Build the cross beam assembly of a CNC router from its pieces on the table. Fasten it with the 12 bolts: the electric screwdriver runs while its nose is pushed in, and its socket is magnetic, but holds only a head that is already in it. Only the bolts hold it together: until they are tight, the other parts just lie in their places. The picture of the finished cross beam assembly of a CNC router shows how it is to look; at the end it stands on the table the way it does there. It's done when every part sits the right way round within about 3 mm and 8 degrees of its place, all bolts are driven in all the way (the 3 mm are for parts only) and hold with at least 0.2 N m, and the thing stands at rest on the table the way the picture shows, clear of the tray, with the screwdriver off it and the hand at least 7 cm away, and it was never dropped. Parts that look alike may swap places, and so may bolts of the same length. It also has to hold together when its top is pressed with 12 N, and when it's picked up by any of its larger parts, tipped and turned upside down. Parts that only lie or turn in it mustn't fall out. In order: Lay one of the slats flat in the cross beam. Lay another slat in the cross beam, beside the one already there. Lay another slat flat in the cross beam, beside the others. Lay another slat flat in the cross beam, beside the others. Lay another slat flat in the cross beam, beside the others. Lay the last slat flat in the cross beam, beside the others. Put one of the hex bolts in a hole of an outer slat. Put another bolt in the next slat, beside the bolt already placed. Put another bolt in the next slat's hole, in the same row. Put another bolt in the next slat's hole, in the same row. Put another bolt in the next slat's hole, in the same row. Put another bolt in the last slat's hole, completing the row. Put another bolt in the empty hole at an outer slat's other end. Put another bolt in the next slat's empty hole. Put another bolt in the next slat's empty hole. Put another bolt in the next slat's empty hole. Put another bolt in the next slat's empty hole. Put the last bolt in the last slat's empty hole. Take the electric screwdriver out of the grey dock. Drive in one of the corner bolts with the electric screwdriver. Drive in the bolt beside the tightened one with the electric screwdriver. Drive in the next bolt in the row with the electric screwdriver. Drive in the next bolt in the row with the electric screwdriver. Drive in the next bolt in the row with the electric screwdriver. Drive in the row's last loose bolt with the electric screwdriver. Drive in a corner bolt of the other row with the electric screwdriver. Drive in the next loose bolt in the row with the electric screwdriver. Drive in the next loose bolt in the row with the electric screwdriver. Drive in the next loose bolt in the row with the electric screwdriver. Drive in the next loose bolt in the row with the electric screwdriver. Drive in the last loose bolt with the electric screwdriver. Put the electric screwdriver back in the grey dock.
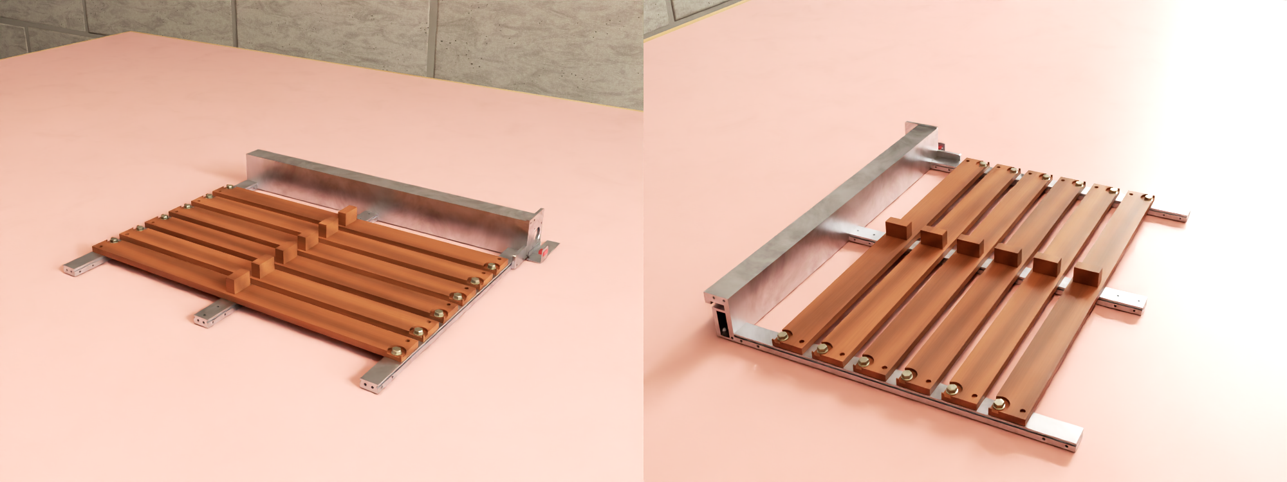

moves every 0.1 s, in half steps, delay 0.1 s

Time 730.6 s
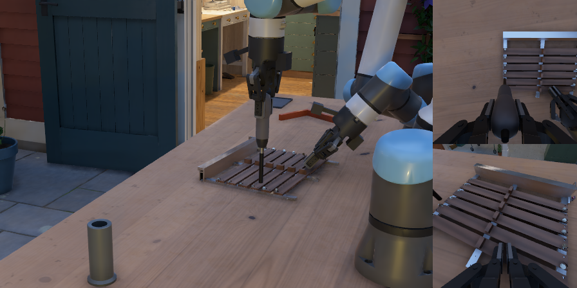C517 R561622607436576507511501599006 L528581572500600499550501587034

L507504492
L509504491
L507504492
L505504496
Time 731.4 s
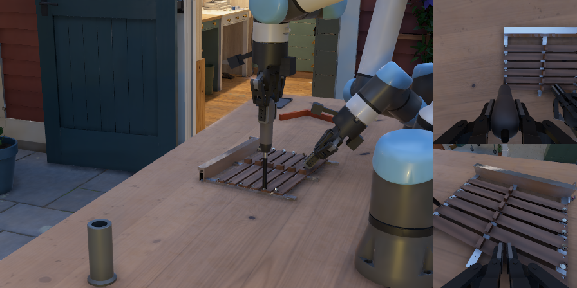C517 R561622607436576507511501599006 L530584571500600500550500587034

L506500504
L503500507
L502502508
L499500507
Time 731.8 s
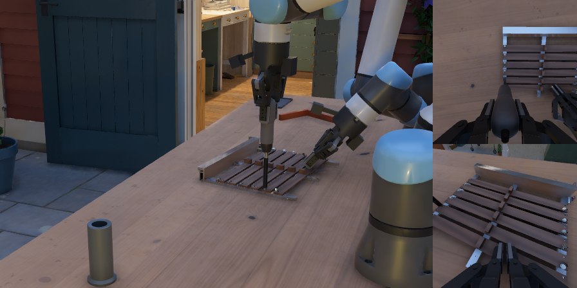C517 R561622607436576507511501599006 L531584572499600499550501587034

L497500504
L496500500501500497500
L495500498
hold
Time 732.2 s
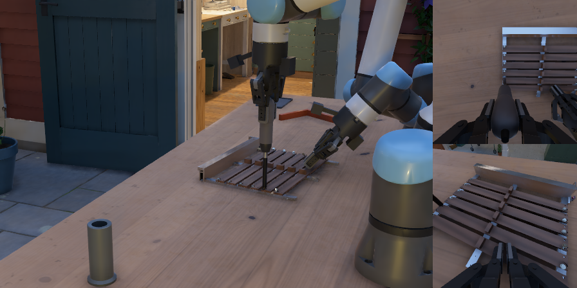C517 R561622607436576507511501599006 L530584572500600499550501587034

L499500498
L502500499
hold
hold
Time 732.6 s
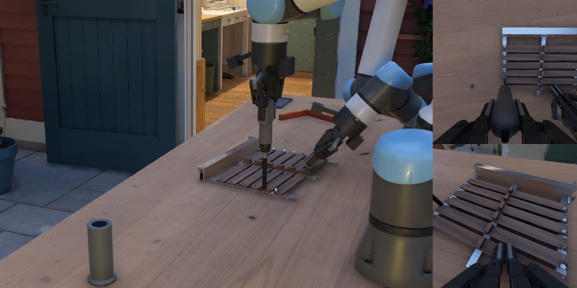C517 R561622607436576507511501599006 L530584572500600499550500587034

hold
hold
hold
hold
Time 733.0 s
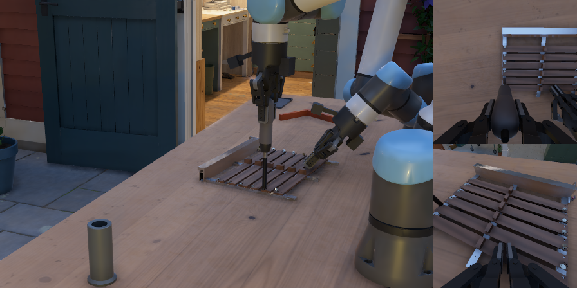C517 R561622607436576507511501599006 L530584572500600499550500587034

hold
hold
L501498497
hold
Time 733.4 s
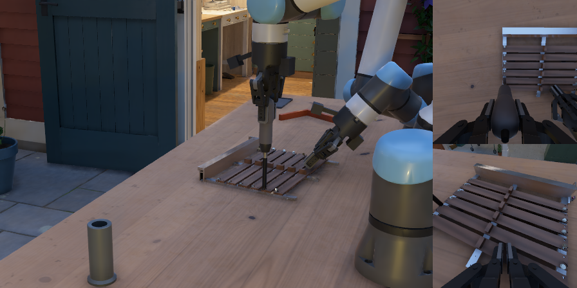C517 R561622607436576507511501599006 L530584572500600499550500587034

hold
L500500500
hold
hold
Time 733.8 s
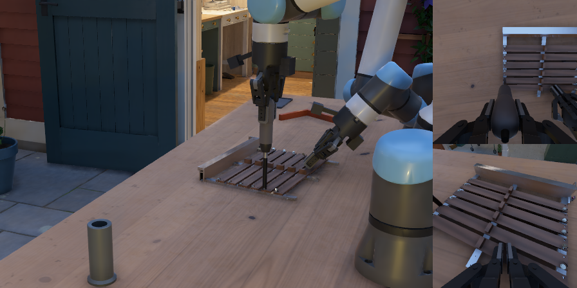C517 R561622607436576507511501599006 L530584572500600499550501587034

L499502498
hold
hold
hold
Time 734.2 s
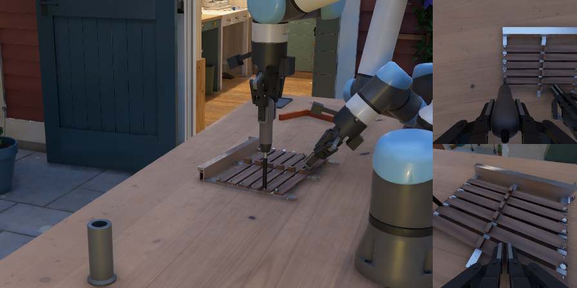C517 R561622607436576507511501599006 L530584571500600500550500587034

hold
L500500500
L498498501
L499498503
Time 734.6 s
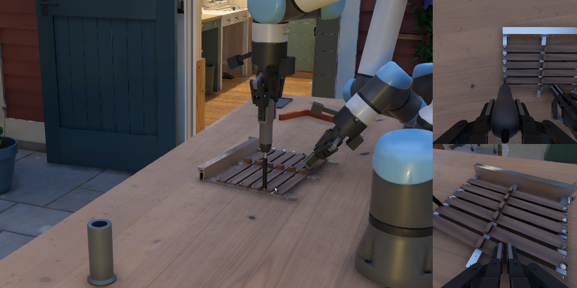C517 R561622607436576507511501599006 L530584571500600500550500587034

hold
L500500500
hold
L500500500
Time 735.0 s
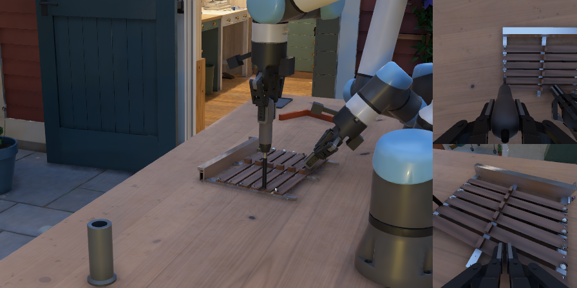C517 R561622607436576507511501599006 L530584572500600499550500587034

hold
hold
hold
hold
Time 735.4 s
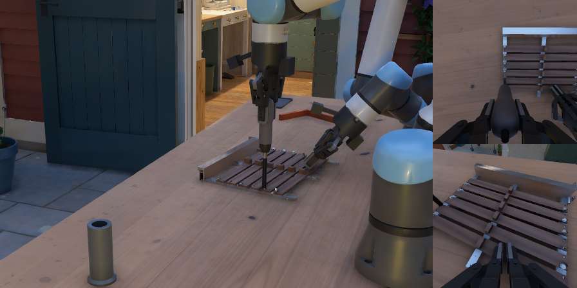C517 R561622607436576507511501599006 L530584572500600499550500587034

hold
L500502500
L500506500
L500510500
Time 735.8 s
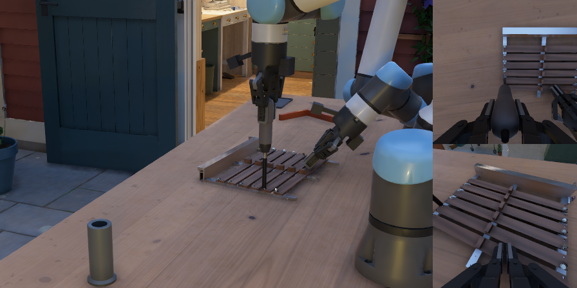C517 R561622607436576507511501599006 L530584572500600499550501587034

hold
L500508500
hold
hold
